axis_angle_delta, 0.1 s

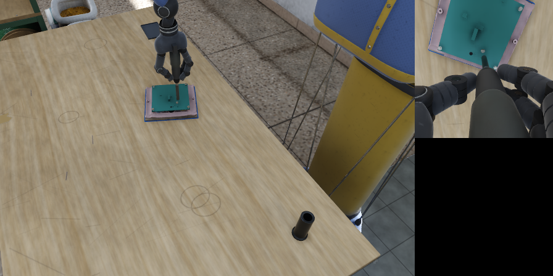R 532 -417 952, -4 0 -100, -99 11 4, 19, tips 0 -18 176, 15 26 177, -15 21 178. Base. Camera 912 481 1696, -33 -57 -75, -87 49 1

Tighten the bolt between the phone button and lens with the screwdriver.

position: 0.0 0.0 0.0; rotation: -0.94 0.34 0.05 0.1; gripper: 0.5; thumb: 0.0 2.1 -1.0; index: 0.0 -0.3 0.0; middle: 0.0 -2.3 -1.0
base: 0.0 0.0 0.0
